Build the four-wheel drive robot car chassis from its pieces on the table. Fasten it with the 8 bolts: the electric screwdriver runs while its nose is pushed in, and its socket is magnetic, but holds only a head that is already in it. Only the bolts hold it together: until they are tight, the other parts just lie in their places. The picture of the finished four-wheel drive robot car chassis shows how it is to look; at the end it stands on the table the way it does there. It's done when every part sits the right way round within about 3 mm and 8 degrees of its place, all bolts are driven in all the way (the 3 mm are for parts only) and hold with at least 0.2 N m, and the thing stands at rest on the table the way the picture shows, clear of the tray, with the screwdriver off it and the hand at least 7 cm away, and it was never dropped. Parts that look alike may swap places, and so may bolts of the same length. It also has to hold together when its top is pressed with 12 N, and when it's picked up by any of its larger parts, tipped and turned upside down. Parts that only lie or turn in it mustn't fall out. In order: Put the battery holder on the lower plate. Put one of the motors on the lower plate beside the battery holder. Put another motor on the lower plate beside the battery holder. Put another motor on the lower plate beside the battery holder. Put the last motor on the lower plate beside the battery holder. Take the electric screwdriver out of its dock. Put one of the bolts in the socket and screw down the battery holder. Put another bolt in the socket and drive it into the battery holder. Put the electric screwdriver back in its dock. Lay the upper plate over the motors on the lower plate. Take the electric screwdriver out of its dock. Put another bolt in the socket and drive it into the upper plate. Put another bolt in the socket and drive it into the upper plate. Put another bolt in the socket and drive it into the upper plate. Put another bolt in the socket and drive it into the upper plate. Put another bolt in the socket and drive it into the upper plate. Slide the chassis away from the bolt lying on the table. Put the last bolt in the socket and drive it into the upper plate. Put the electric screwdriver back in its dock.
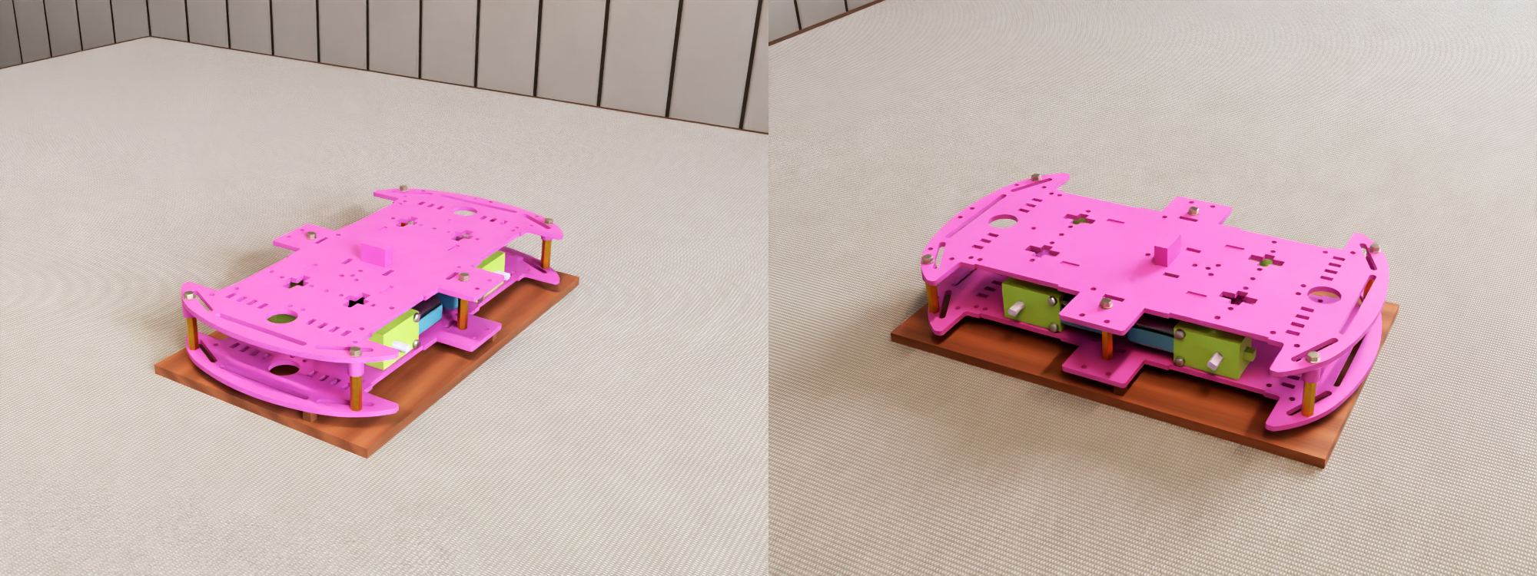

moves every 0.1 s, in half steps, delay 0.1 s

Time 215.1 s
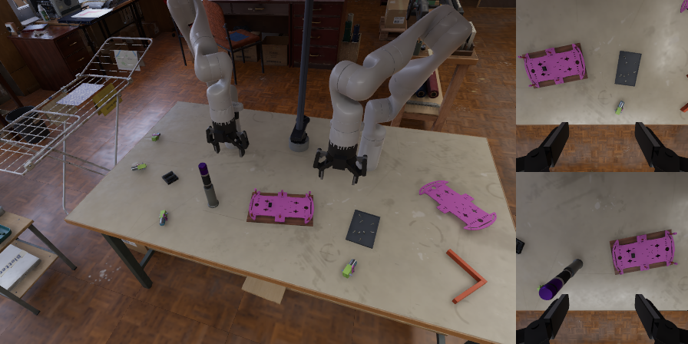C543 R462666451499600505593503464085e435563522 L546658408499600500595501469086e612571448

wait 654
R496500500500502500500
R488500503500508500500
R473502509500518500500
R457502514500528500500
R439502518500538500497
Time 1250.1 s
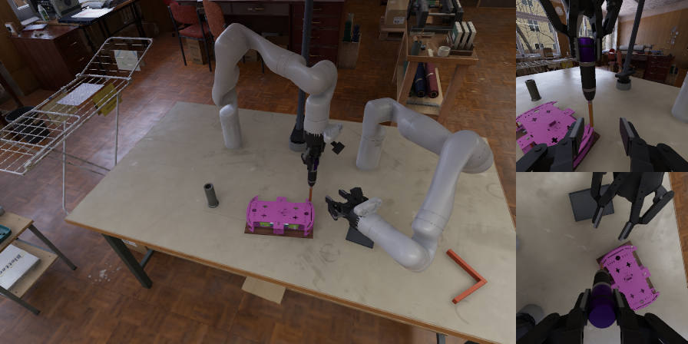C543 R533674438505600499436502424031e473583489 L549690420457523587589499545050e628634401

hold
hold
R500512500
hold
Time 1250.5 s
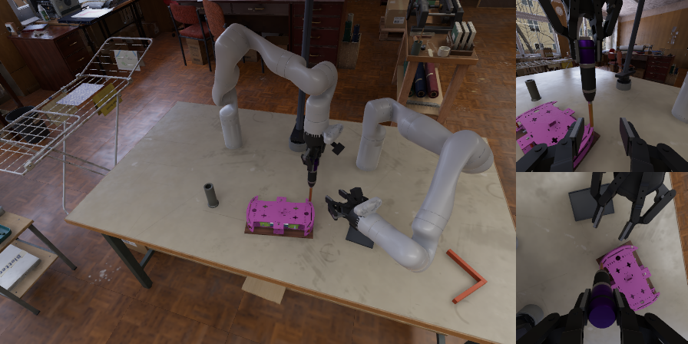C543 R533674438504600499436502424031e473583489 L549690420457523587589499545050e628634401

hold
R500512500
hold
hold
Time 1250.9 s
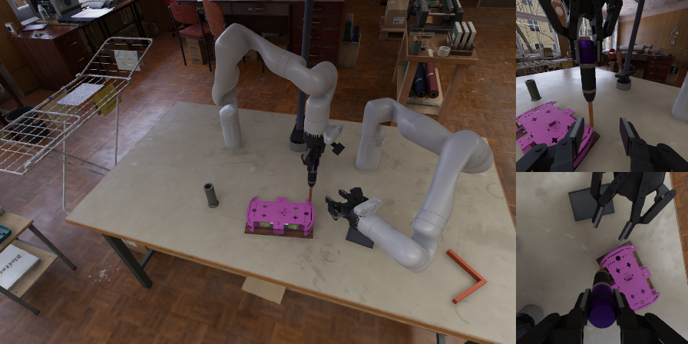C543 R533674438504600499436502424031e473583489 L549690420457523587589499545050e628634401

hold
R500512500
hold
hold
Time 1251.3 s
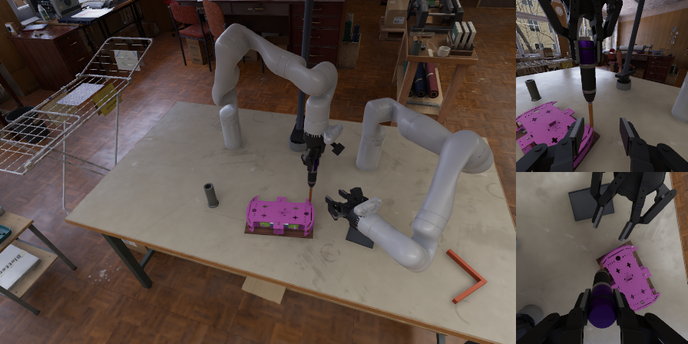C543 R533675438504600499436502423031e473583489 L549690420457523587589499545050e628634401

R500512500
hold
hold
R500512500
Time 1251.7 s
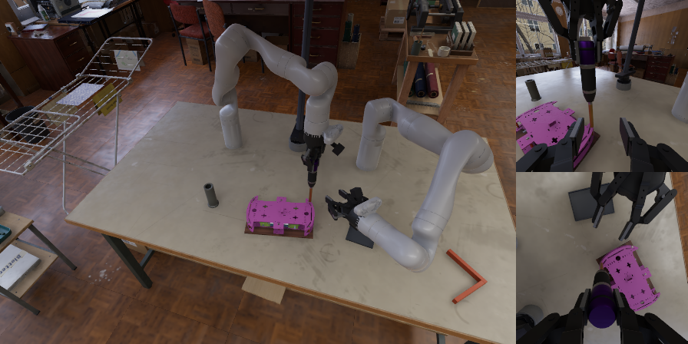C543 R533675438504600499436502423031e473583489 L549690420457523587589499545050e628634401

hold
R500512500
hold
hold
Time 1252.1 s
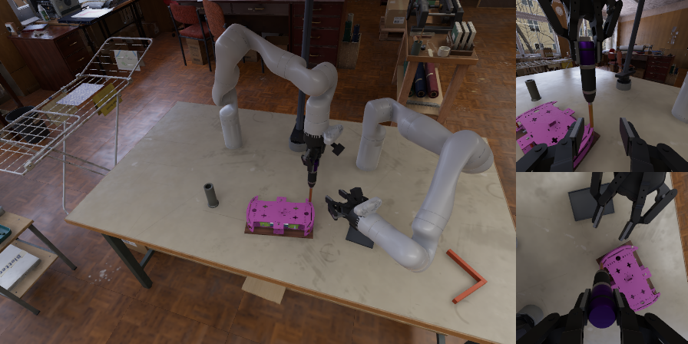C543 R533675438504600499436502424031e473583489 L549690420457523587589499545050e628634401

R500512500
hold
hold
R500512500
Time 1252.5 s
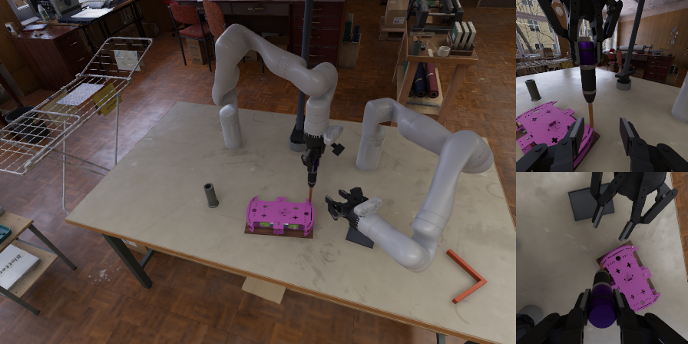C543 R533675438504600499436502424031e473583488 L549690420457523587589499545050e628634401

hold
R500512500
hold
hold
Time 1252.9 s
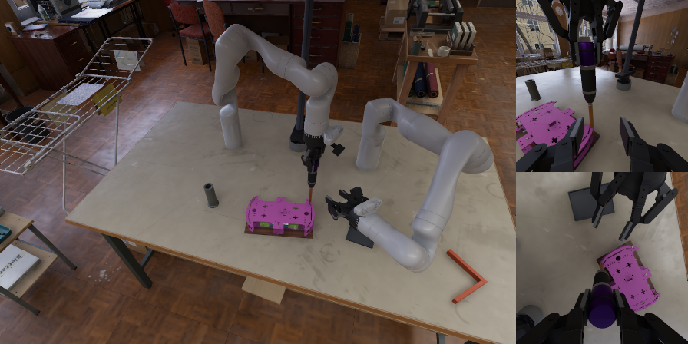C543 R533675438504600499436502423031e473583488 L549690420457523587589499545050e628634401

hold
R500512500
R498510502
R498506500
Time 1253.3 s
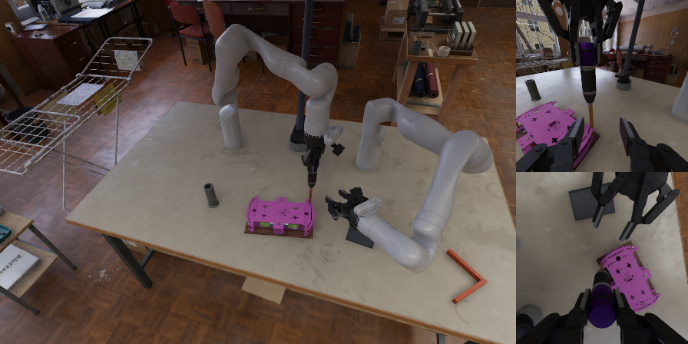C543 R533675438504600499436502423031e473583488 L549690420457523587589499545050e628634401

R498504500500498498500
R500502500500492498500
R500502500500492500500
R500502500
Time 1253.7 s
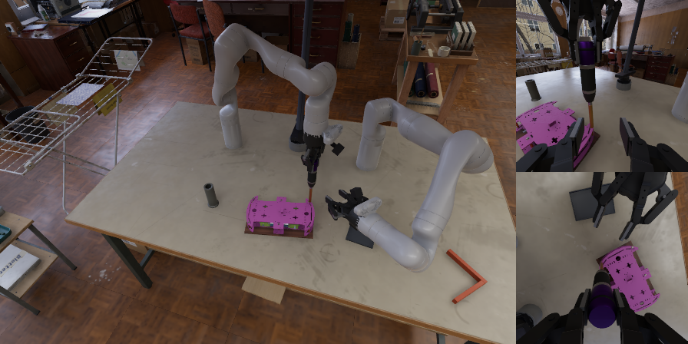C543 R533675438505600499438502422031e473583489 L549690420457523587589499545050e628634401

R500500500
R500496500
R500492500
R500488500
R500486500
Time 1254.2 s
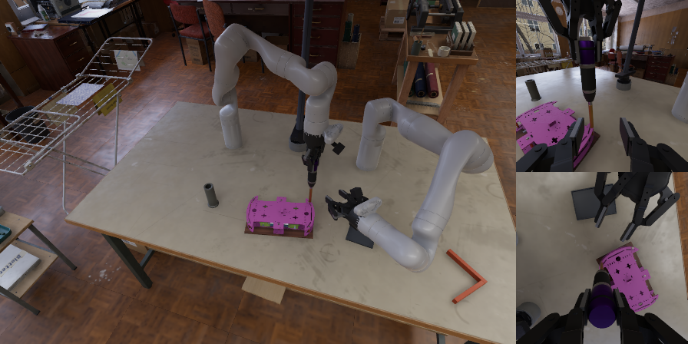C543 R533675438505600499439502421031e473583489 L549690420457523587589499545050e628634401

hold
hold
hold
R500498500
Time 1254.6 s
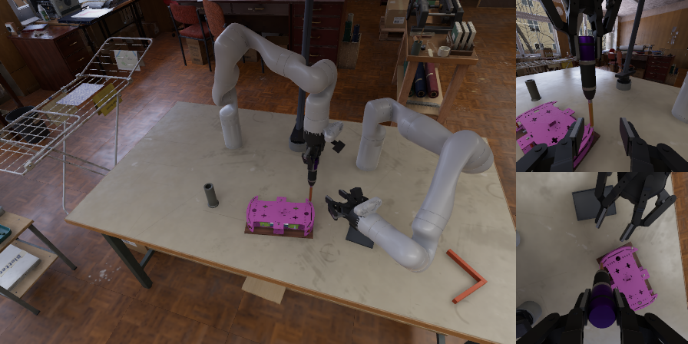C543 R533673438505600499439502421031e473583489 L549690420457523587589499545050e628634401

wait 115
R500496500
R500486500
R500472500
R500456500
R496448500500498500500
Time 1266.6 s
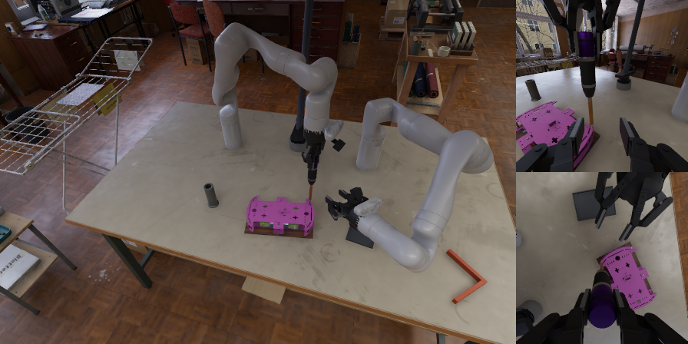C543 R533670438505600499439502421031e473583489 L549690420457523587589499545050e628634401

R476448504
R451454509500496500500
R421462511500494500500
R405468515500492500500
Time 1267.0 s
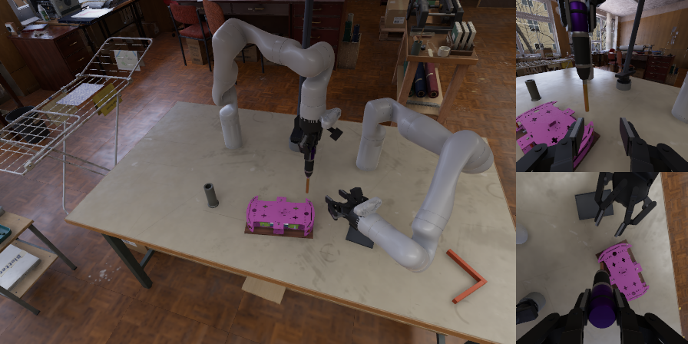C543 R528660439505600499440502420031e470579493 L549690420457523587589499545050e628634401

R397472517500492500500
R397472517500492500500
R393476516502492500500
R393484516502492500500e438476544
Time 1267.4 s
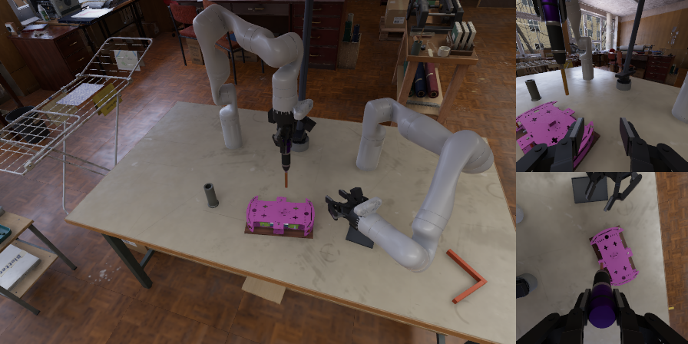C543 R507654442505600498445501416031e455570503 L549690420457523587589499545050e628634401

R393492516502492500500
R393494518500490502500
R391498520500490502500
R393498520500492500500
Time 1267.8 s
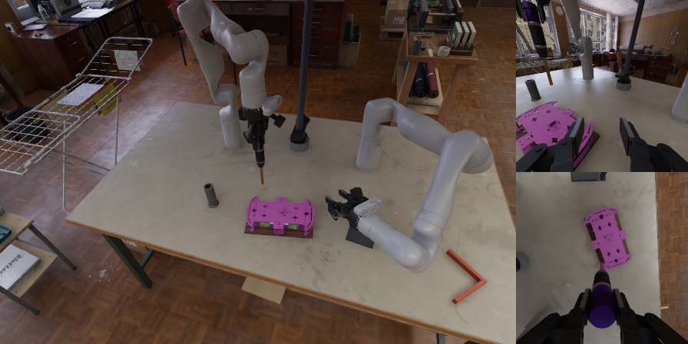C543 R485652445506600499451502413031e443565514 L549690420457523587589499545050e628634401

R391498518502492500500
R391498516500492502500
R393498514500492502500
R395498516500492500500
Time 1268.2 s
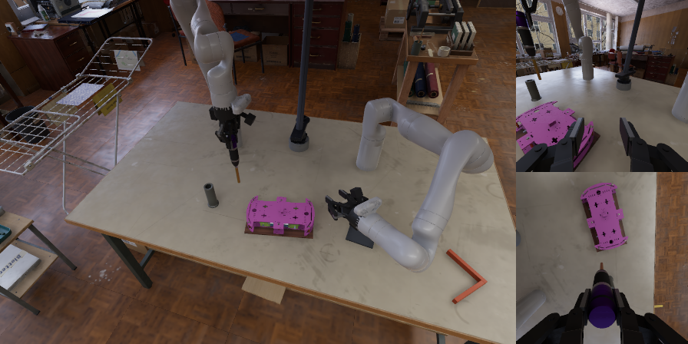C543 R462652449506600499457502410031e436562525 L549690420457523587589499545050e628634401

R393494516502492500500
R399498515502492500500
R423512509500494502500
R448530507500496502500
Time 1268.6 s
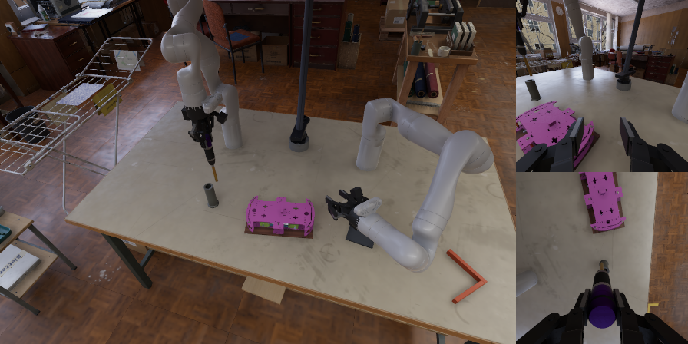C543 R440652452506600500463502407031e433561532 L549690420457523587589499545050e628634401

R476540504
R490540503
R500536500
R500536498
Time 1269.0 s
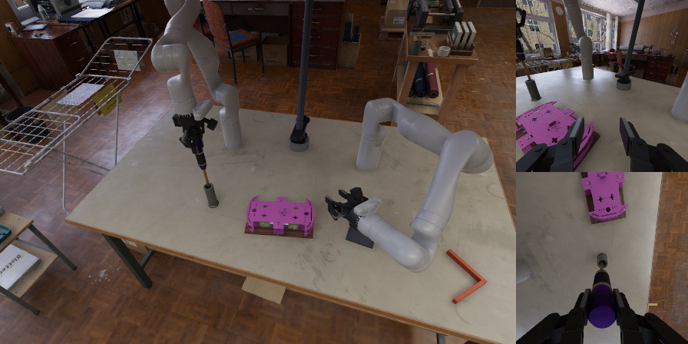C543 R433660453506600500464502407031e431561532 L549690420457523587589499545050e628634401

R502544498
R502554500
R500562500
R500562500
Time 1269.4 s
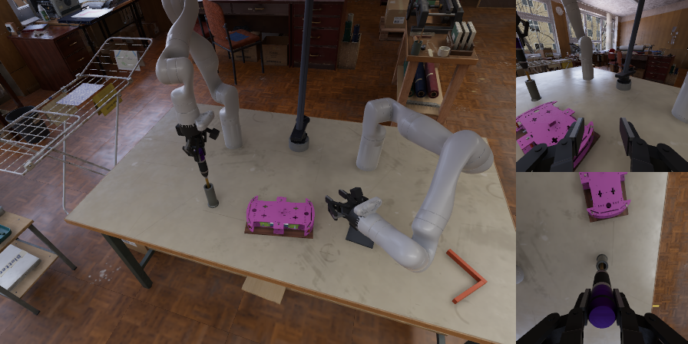C543 R433669453506600500464502407031e429562529 L549690420457523587589499545050e628634401

R502554500
R502540500
R500528502
R498516502
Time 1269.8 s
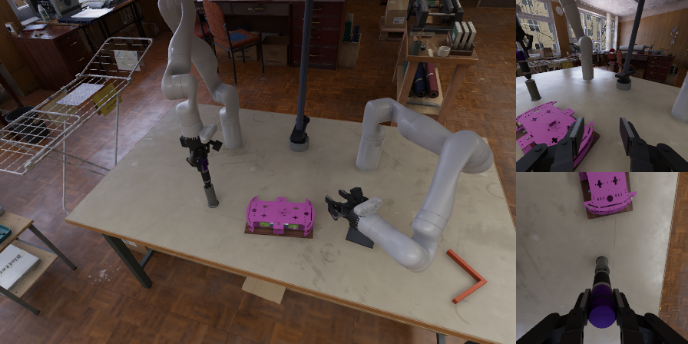C543 R434681453505600500464502407031e427564524 L549690420457523587589499545050e628634401

R500506500
hold
hold
hold
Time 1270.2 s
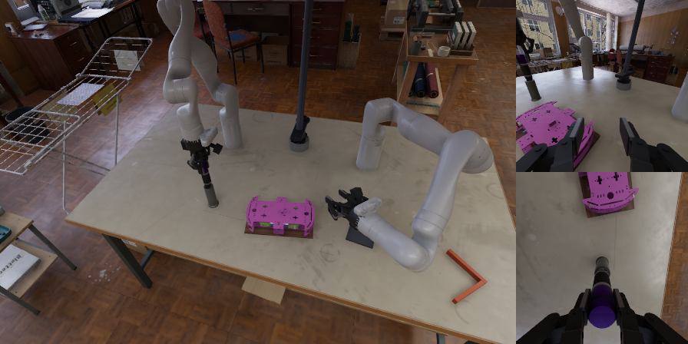C543 R433684453506600500464502407031e426564524 L549690420457523587589499545050e628634401

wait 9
R500504500
R500508500
R500508500
R500504500500500500519
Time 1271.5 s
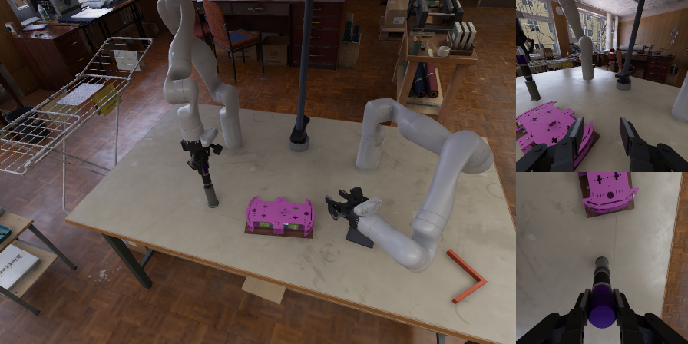C543 R433685453505600500464502407031e426565523 L549690420457523587589499545050e628634401

hold
hold
hold
R500500500
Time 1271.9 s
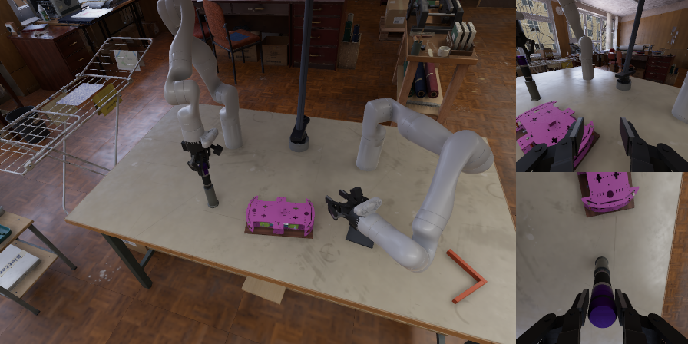C543 R433685453505600500464502407048e426565523 L549690420457523587589499545050e628634401

hold
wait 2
R500498500
R500490500
R500480500500500500506
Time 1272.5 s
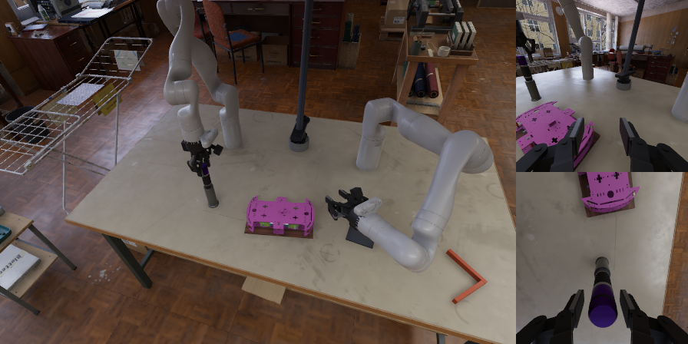C543 R433685453505600500464502407050e426565523 L549690420457523587589499545050e628634401

R500464498
R498452500500500500504e502494518
R498444498
R500448500
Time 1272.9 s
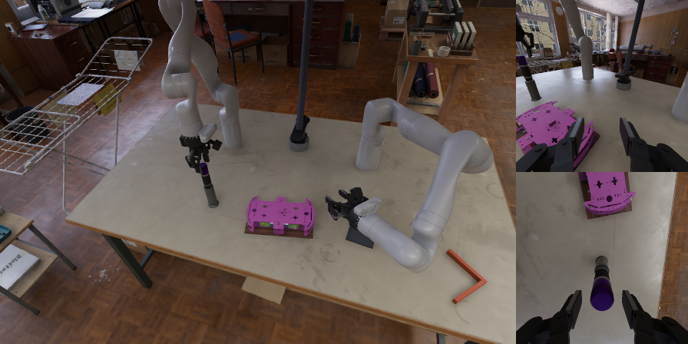C543 R433678453505600500464501407055e427563526 L549690420457523587589499545050e628634401

R500466500
R500488500
hold
hold
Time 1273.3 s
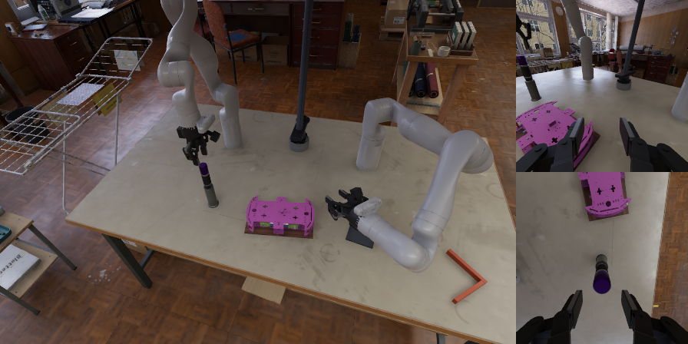C543 R433671453505600500464501407054e428562529 L549690420457523587589499545050e628634401

R500500500
hold
hold
hold
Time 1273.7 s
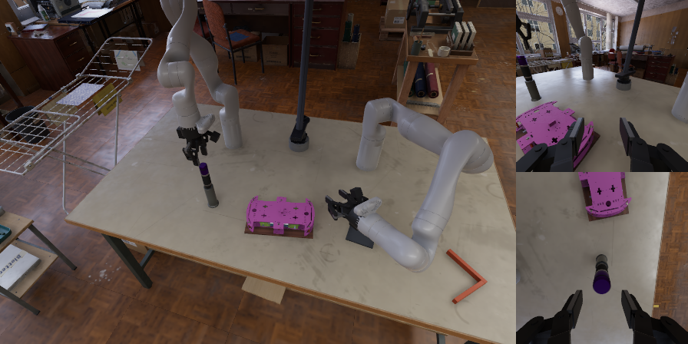C543 R433671453505600500464502407054e428563529 L549690420457523587589499545050e628634401

hold
hold
hold
hold
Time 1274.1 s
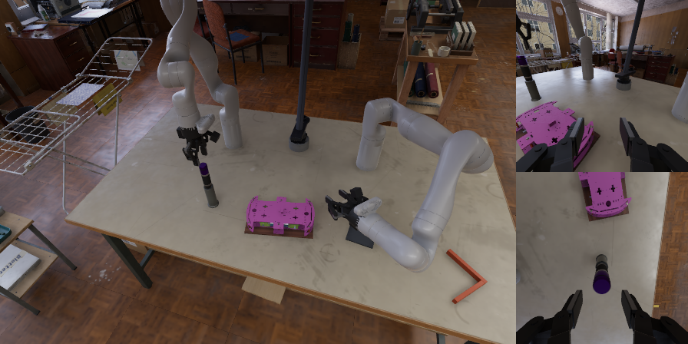C543 R433671453505600500464502407054e428563529 L549690420457523587589499545050e628634401

done
